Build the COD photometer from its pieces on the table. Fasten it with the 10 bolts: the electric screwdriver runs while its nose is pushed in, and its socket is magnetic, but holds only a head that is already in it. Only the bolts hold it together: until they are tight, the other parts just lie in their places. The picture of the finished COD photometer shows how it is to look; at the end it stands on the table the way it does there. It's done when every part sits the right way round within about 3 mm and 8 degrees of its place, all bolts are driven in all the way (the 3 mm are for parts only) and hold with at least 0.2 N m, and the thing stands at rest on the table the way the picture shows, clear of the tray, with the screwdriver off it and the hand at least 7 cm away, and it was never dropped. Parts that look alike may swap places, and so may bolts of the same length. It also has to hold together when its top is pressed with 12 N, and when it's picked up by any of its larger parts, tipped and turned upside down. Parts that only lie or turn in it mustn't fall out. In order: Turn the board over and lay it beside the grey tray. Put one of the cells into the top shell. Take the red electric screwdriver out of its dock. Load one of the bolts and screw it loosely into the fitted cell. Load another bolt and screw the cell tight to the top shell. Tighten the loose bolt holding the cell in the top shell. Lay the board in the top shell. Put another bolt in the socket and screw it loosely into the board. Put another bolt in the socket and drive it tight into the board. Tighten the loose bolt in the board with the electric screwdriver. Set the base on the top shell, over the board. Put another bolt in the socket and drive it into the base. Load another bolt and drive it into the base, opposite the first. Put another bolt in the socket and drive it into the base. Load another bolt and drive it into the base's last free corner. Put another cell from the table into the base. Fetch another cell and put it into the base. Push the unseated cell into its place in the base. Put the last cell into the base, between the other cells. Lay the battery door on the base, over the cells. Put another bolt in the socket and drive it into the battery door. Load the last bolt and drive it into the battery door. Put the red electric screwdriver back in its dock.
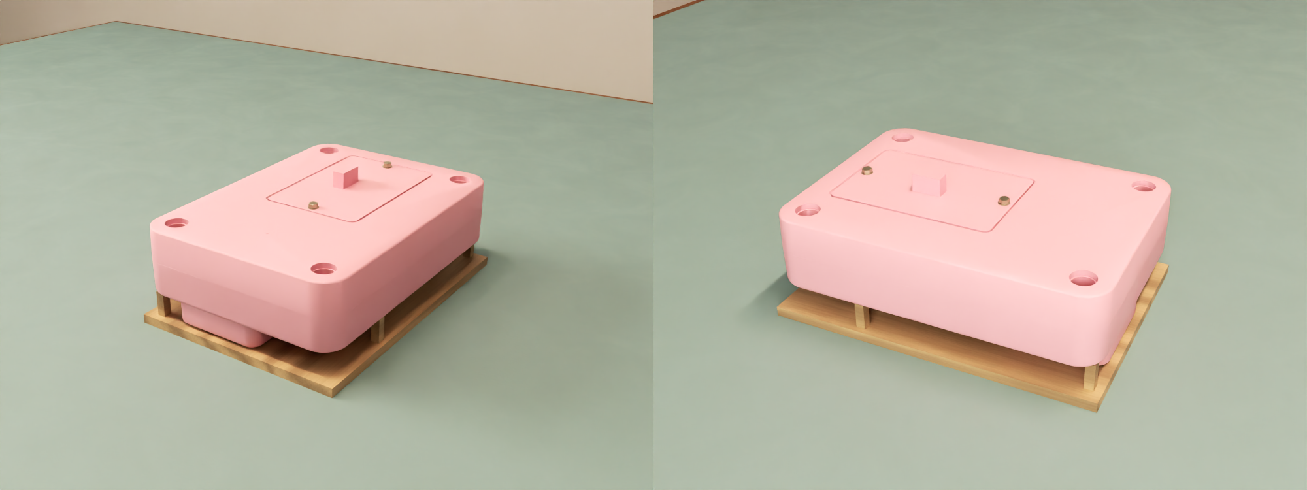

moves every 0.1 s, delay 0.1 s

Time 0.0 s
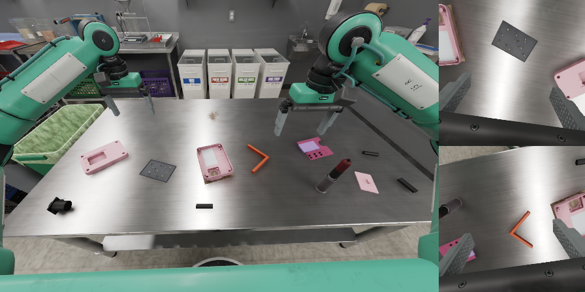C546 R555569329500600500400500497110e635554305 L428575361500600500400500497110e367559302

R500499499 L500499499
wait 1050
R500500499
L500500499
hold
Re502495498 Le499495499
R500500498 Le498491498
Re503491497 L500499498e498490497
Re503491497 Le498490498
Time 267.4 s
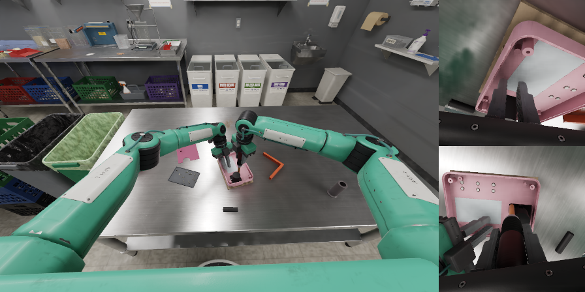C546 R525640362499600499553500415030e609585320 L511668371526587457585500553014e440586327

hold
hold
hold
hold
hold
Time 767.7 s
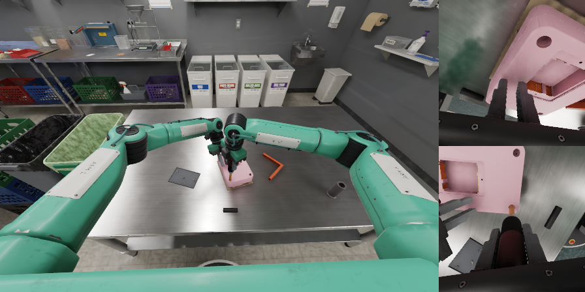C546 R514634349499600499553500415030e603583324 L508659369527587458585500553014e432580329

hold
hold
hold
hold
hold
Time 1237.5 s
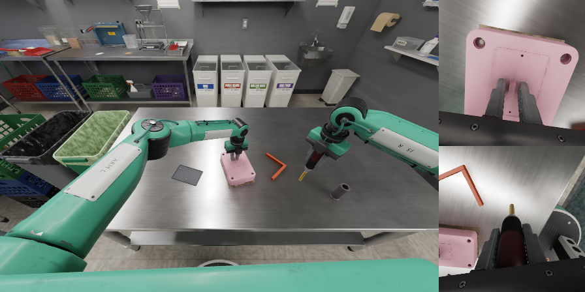C546 R588614338499600499553500415030e654571273 L521662381498600499597502526018e450575329

hold
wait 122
R497498499 L499497499
R488498501 L498489499e500492501
R478498505 L496479498
R466498511 L486478496500499499500
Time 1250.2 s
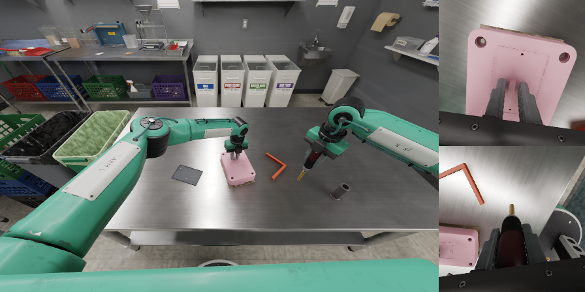C546 R584613339499600499553500415030e652573277 L520657381498600499597502525018e448571330

R458498515 L475484492500497499503
R453498517 L462495488500496500500
R453498516 L455504484500495500494e456494500
R452499516 L450509483500495500500
R451498516e465503539 L450509483500494500500
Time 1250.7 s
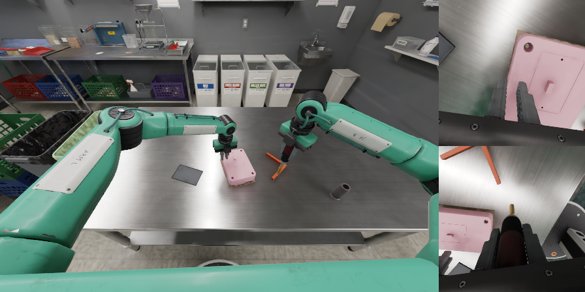C546 R561614348499600499553499415030e638579298 L501655375499600500595501532014e427566330

R450496516e465492538 L450509482500494500500
R450495516 L450509483500494500500
R451496514e461496534 L451510483500495499500
R452498513 L452511484500495499503e460501487
R453497514 L451511484500494500500
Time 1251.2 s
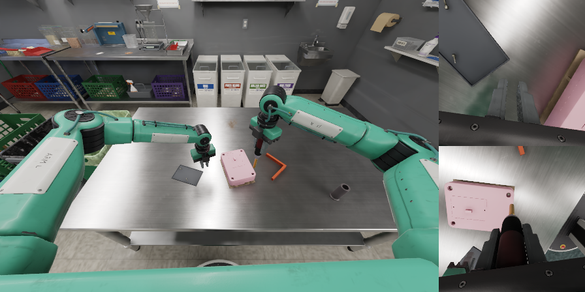C546 R536614356499600499553499415030e618577316 L476662366500600500591500542014e403566324

R453497514e460489527 L451510484499494500500
R454498515 L455513486499495500495e467504484
R457497516 L462515489500496500500
R466497513 L478518494
R477499508 L492522495
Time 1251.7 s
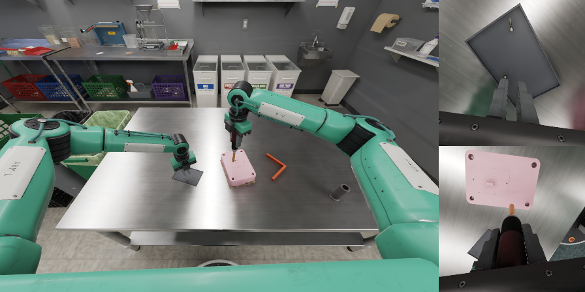C546 R514614364500600499553499415030e599573328 L456671360500600500587500549012e388568317

R490498504 L501512499
L501504499
hold
R500498498
L500499499500499500500
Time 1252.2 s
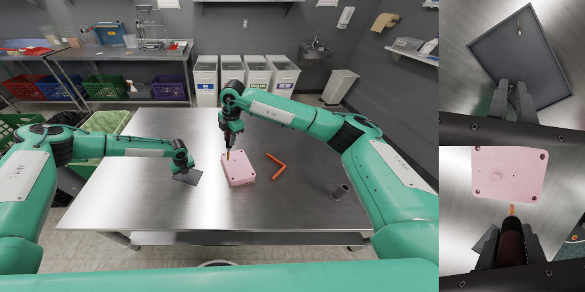C546 R511614366499600499553500415030e596573329 L455674360500600500587500549012e388570317

hold
L501499500
hold
hold
hold
hold
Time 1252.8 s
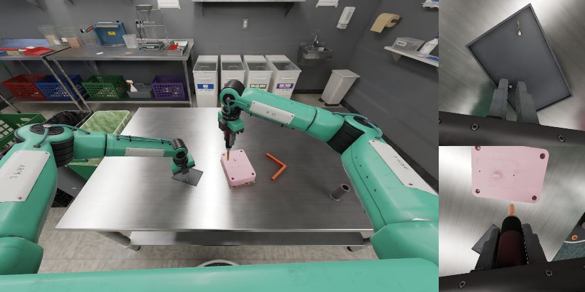C546 R511614366499600499553500415030e595573329 L456674360500600500587500550012e388571317

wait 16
L500502499
L500505499
L500507498500499500500
L500507498
L500505498500499500500
hold
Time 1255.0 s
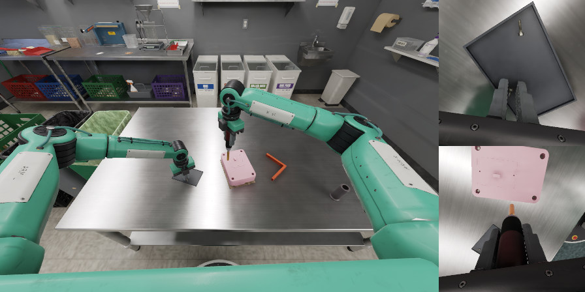C546 R511614366499600499553500415030e595573329 L456677360500600500586500551012e389573317

hold
L500499500500500500495
hold
hold
hold
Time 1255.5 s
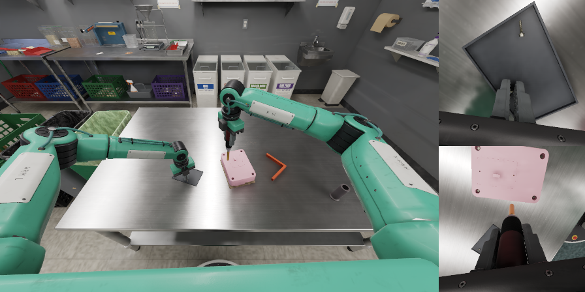C546 R511614366499600499553500415030e595573329 L456678360500600499586500551006e389573317

hold
L501499503501500500497
L500500509e508500505
L500500508
L500500504500500500506
hold
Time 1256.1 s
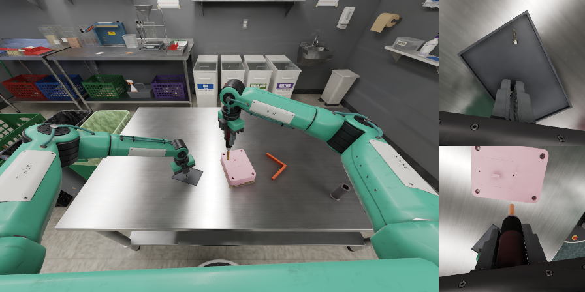C546 R511613366499600499553500415030e595572329 L455677363500600500586500551011e391572318

hold
hold
hold
L501495497
L502491494500500501497
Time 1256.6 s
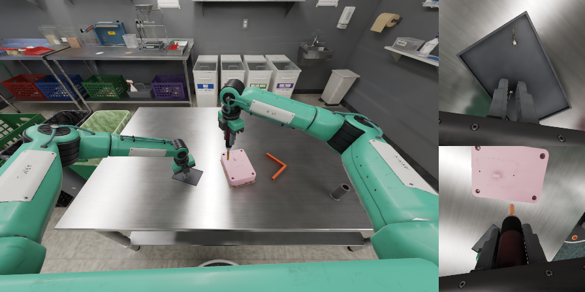C546 R511613366499600499553500415030e595572329 L456677363500600500586500551012e391572318

L504490491500500501507
L506492490
L505495492
hold
hold
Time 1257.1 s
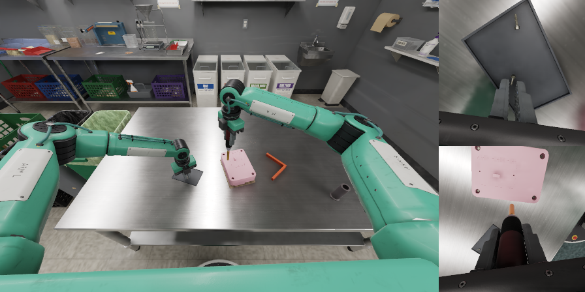C546 R511613366499600499553500415030e595573329 L458674360500600500586500551009e390570318

hold
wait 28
L500502499
L500506499
L501508498500501500500
L501507498
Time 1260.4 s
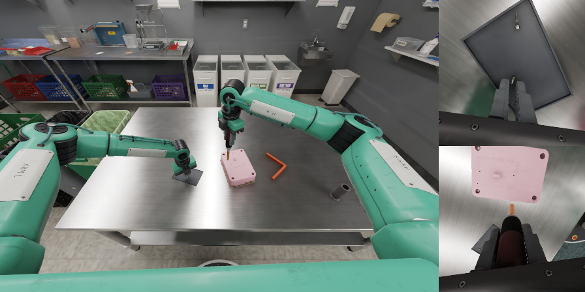C546 R511613366499600499553500415030e595573329 L458676360500600500586500551009e391571318

L501505498
L500502498
hold
L500500498500500500491
hold
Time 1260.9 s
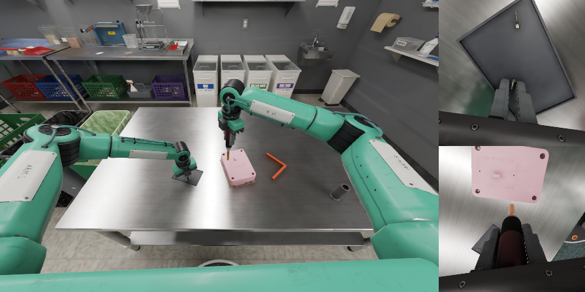C546 R511613366499600499553500415030e595573329 L458677359500600500586500550006e391572318

hold
hold
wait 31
L501493499501501500500
L502483500502501499500
L508478502511506498500
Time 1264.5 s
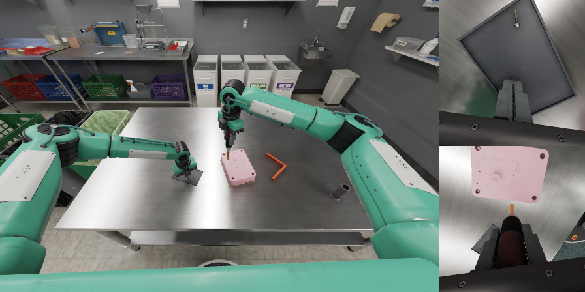C546 R511613366499600499553500415030e595573329 L458675359500600501587499549002e390570318

L516481503522512496500
L522484502529516496500
L524485502532517497500
L524484503534517498500
L523485502535516500500
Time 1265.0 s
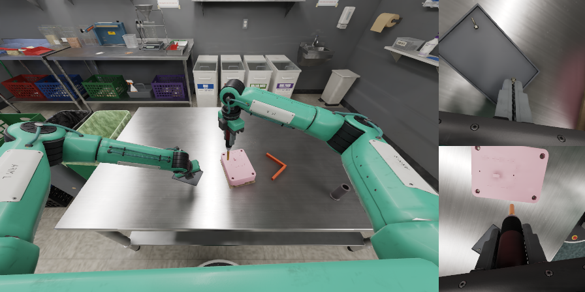C546 R511613366499600499553500415030e595573329 L468666361511588547596478518002e385570315

R493498500 L522484502536515502500
R484497501500501500500 L523482502536514504500
R472496501 L523481502537512505500
R464495502500502500500 L524481502537510506500e519529503
R459494503 L523482501536508507500
